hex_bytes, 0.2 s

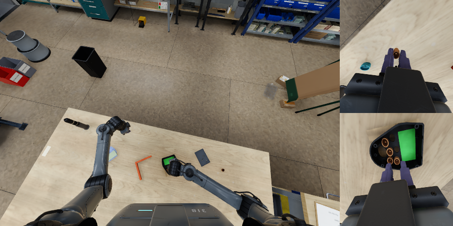R 29 888 -56, 0 100 0, -29 0 96, 21. L -334 891 199, 0 100 0, 50 0 -86, 16. Base. Head 0 69. Camera 970, 0 93 36, 100 0 0

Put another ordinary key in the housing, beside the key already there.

800800800800800800C667FE80178D800800800E86800800800800800
